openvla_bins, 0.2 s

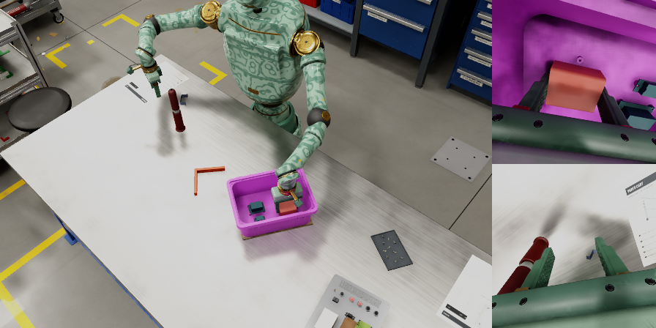R -412 -337 2081, 6 64 77, -44 -67 59, 62. L 160 170 1793, 6 64 76, -97 21 -10, 65. Base. Camera 1521, -6 -64 -76

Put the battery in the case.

128 128 128 128 128 128 144 128 129 129 128 128 128 128 128 128 128
